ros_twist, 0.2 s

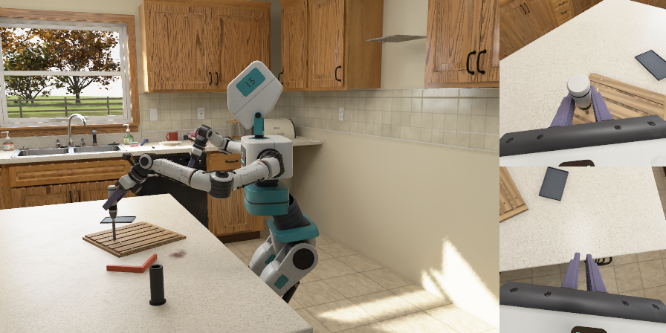R 418 -270 170, 41 0 -91, 0 -100 0, 14. L 708 253 165, 66 -26 -70, -37 -93 0, 32. Base. Camera 361 2025 594, -12 -98 -16, -99 12 -1

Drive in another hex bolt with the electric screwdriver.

right_twist: {linear: {x: 0.000, y: 0.000, z: 0.000}, angular: {x: 0.00, y: 0.00, z: 0.00}}
right_gripper: {position: 0.014}
left_twist: {linear: {x: 0.004, y: 0.002, z: -0.009}, angular: {x: 0.00, y: 0.00, z: 0.00}}
left_gripper: {position: 0.000}
cmd_vel: {linear: {x: 0.000, y: 0.000}, angular: {z: 0.00}}
